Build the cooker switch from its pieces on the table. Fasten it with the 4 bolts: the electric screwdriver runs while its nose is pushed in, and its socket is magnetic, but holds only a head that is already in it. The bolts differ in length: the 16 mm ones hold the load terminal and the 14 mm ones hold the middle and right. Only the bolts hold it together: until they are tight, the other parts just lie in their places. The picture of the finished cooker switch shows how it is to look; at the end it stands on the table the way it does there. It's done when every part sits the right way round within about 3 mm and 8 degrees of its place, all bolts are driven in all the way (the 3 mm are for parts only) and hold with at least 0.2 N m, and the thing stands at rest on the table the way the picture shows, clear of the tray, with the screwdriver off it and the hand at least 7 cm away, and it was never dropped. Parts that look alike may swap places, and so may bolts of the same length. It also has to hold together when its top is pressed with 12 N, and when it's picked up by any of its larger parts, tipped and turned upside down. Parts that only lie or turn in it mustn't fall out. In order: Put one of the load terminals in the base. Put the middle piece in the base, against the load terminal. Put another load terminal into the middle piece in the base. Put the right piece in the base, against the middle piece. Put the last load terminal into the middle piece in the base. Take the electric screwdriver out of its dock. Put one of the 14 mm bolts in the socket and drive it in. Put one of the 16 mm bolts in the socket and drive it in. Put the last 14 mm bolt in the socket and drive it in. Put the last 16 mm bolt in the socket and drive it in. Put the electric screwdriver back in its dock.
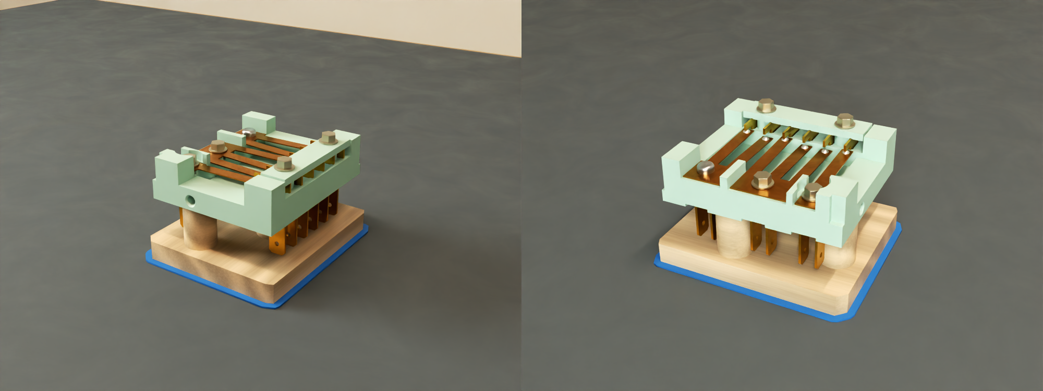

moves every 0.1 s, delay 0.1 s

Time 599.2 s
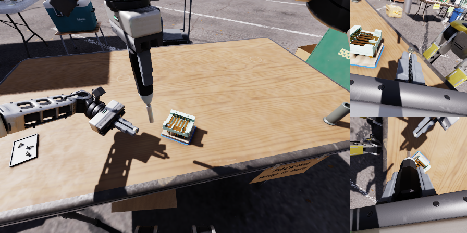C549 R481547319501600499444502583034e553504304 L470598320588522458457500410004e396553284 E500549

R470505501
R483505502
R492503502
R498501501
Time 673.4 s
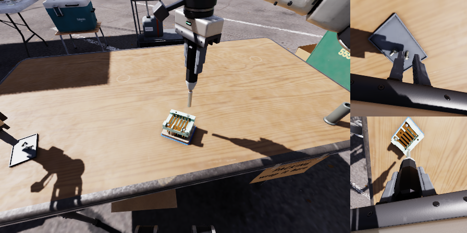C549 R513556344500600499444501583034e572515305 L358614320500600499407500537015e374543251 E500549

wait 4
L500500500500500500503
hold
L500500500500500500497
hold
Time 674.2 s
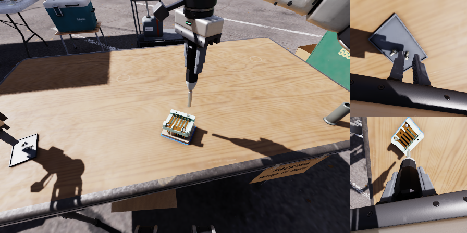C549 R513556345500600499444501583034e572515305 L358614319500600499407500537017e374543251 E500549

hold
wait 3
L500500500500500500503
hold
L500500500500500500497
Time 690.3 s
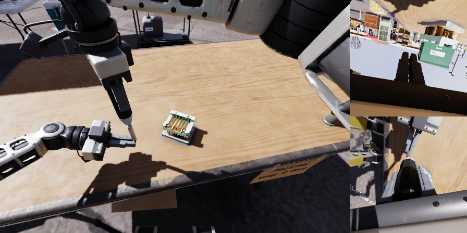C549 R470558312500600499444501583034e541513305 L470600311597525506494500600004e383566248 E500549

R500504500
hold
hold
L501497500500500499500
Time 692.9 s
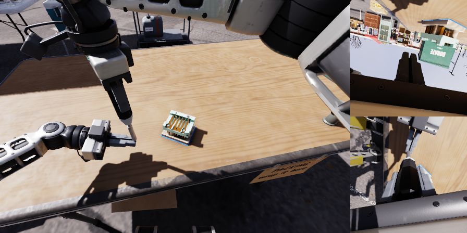C549 R470558312500600499444501583034e541513305 L471599311597524506494500600003e383566248 E500549

hold
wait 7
L500501499500500500514
hold
L500500500
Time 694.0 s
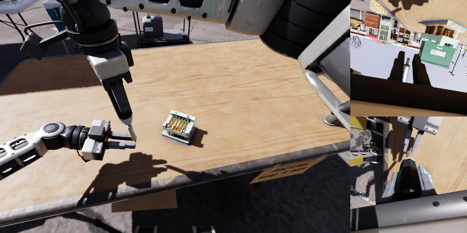C549 R470558312500600499444501583034e541513305 L471599311597524505494500600017e383566248 E500549

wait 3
L498499500
L492498500
L484497500499500502505
R502499502 L473498500498499505500e488480497
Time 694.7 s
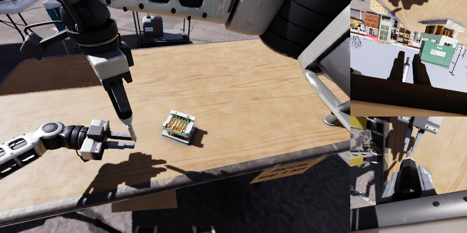C549 R470558312500600499444501583034e541513305 L469599311597524505494500600017e382566248 E500549

R506499504 L463499501496499509500
R515499509 L454503503493498514500
R524501513 L450505504491497518500
R534502520 L447509505490496521500
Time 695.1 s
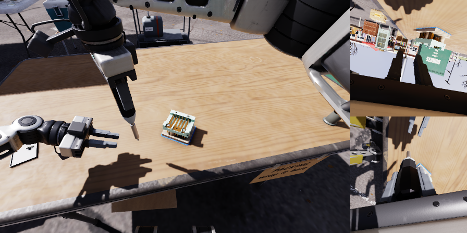C549 R473558314500600499444501583034e544513306 L454599312593537505492505600022e377555246 E500549

R539502525 L445513505490495522500
R541501527 L443513505491494522503
R540502526 L443510505491494522500
R535504522 L444507505492493522495
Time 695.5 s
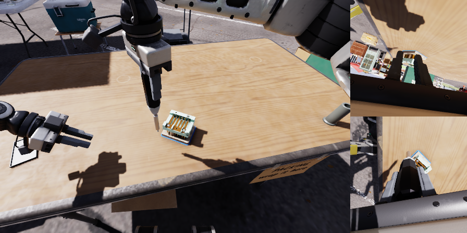C549 R489559324500600499444501583034e558515307 L430603314576565504481515597025e373545245 E500549

R527506518 L444507505492492522500
R518509512 L442507505493492522500
R510511507 L440508505494492523500
R504510503 L441507504495491523500
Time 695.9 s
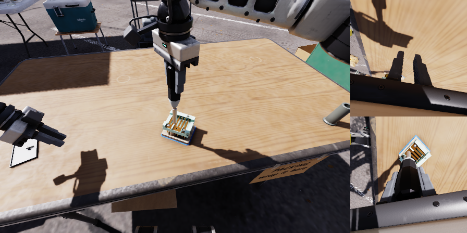C549 R501563332500600499444501583034e568517307 L405606316551586503465518592020e373541245 E500549

R501506500 L442505504495491522500
R500502499 L444505505496491522500
R500500500 L448507505497491521500
L458509503498493517500
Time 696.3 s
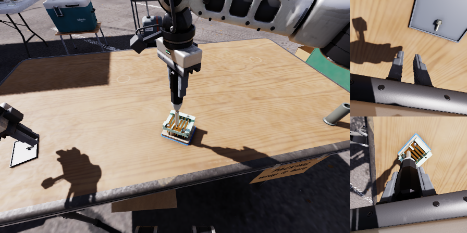C549 R502566332500600499444501583034e569519307 L380609318520598501448510585020e373541247 E500549

L470512501499495512500
L483512500500498507500
L492510500
L498506500500500501500
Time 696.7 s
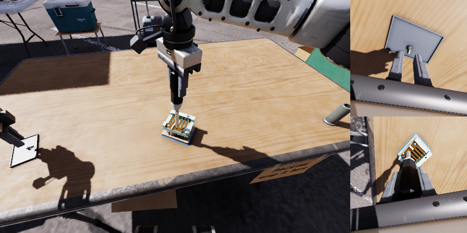C549 R502566333500600499444501583034e569519307 L366613319501600499440501580020e374543249 E500549

L500503500
hold
hold
hold
hold
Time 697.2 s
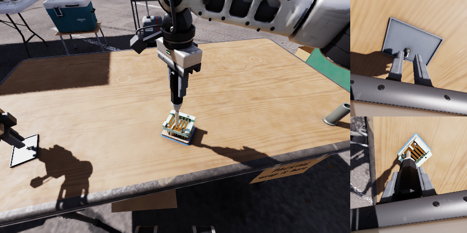C549 R502566333500600499444501583034e569519307 L365615319500600499440501580020e374544249 E500549

R500497500
R500494500
R500493500
R500494500
R500496499
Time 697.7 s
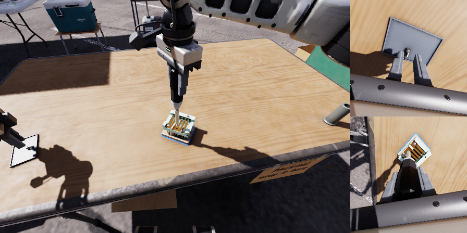C549 R502564333500600499444501583034e569518307 L365615319500600499440501580020e374544249 E500549

hold
R500498500
hold
hold
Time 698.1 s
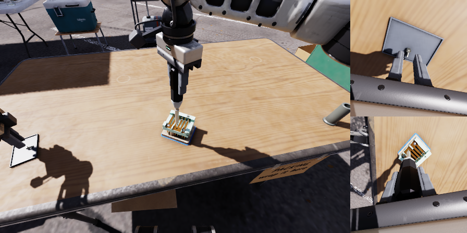C549 R502564333500600499444501583034e569518307 L365615319500600499440501580020e374544249 E500549

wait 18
R500500499
R500502499
R500505500
R500508500
R501508500
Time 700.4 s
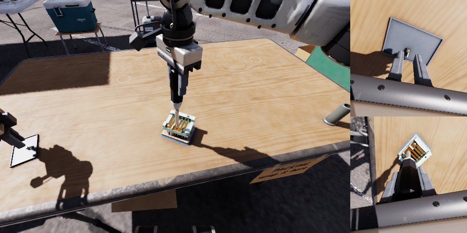C549 R502565332500600499444501583034e569519307 L365615319500600499440501580020e374544249 E500549

R501506500
R500502500
hold
hold
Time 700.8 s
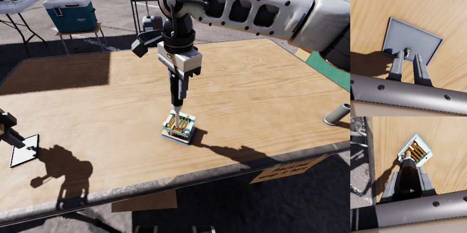C549 R503568333500600499444501583034e569520307 L365615319500600499440501580020e374544249 E500549

hold
R500499500
Re500505500
Le499496500
hold
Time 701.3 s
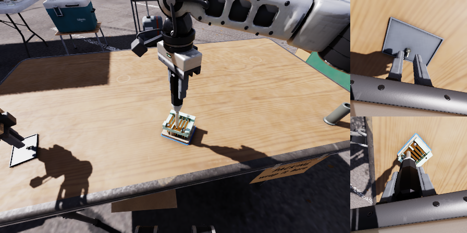C549 R503567333500600499444501583034e569520307 L365614319501600499440501580020e374543249 E500549

hold
hold
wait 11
R500500500
R500502500
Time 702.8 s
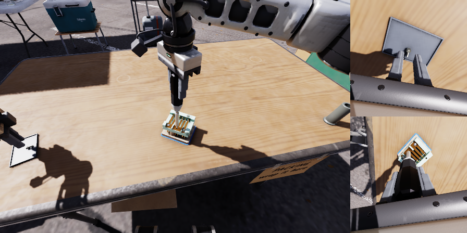C549 R502568333500600499444501583034e569521307 L365614319500600499440501580020e374543249 E500549

R500503500
R500502500
hold
hold
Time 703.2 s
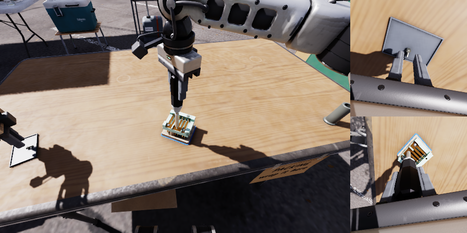C549 R502569333500600499444501583034e569522307 L365614319500600499440501580020e374543249 E500549

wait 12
R500500499
R500501499
R500503499
R500504500
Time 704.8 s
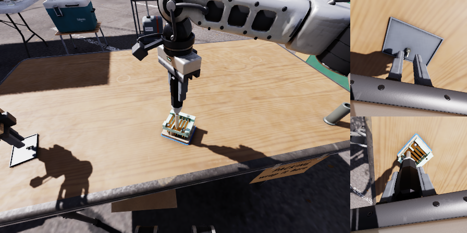C549 R502570332500600499444501583034e569522307 L365614319500600499440501580020e374543249 E500549

R500505500
R500504500
hold
R500504499
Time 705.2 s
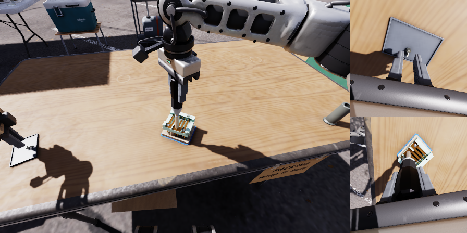C549 R502571333500600499444501583034e569523307 L365614319500600499440501580020e374543249 E500549

hold
R500504499
R500504500
hold
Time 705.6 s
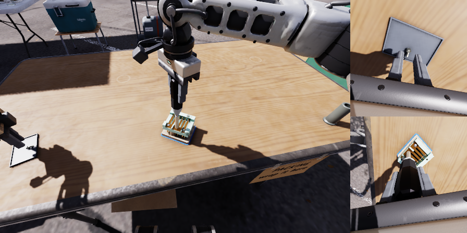C549 R502571332500600500444501583034e569523307 L365614319500600499440501580020e374543249 E500549

R500504500
R501504500
hold
hold
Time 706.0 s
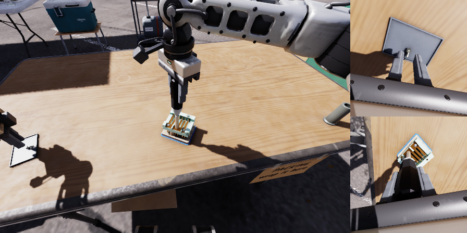C549 R503572333500600499444501583034e569523307 L365614319501600499440501580020e374543249 E500549

hold
R500504500
hold
hold
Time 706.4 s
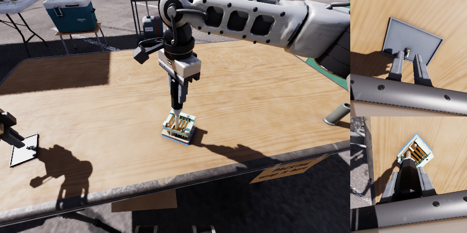C549 R502572333500600499444501583034e570523307 L365614319501600499440501580020e374543249 E500549

R501504500
hold
R501504500
R500504500
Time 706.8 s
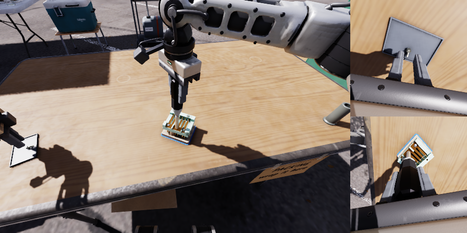C549 R503572333500600499444501583034e570523307 L365614319501600499440501580020e374543249 E500549

R500505500
hold
hold
R500505500
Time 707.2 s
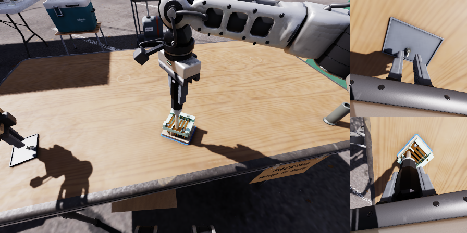C549 R503572333500600499444501583034e570523307 L365614319500600499440501580020e374543249 E500549

hold
hold
R499504500
hold
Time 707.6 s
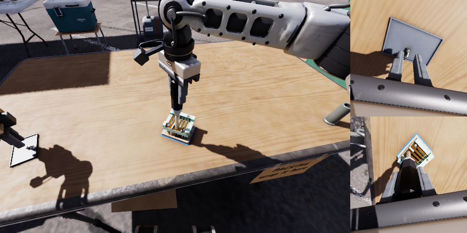C549 R502573333500600499444501583034e569523307 L365614319500600499440501580020e374543249 E500549

hold
R500504500
hold
hold
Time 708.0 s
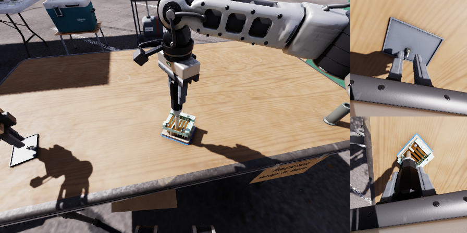C549 R502573333501600499444501583034e569523307 L365614319500600499440501580020e374543249 E500549

hold
R500504500
hold
hold
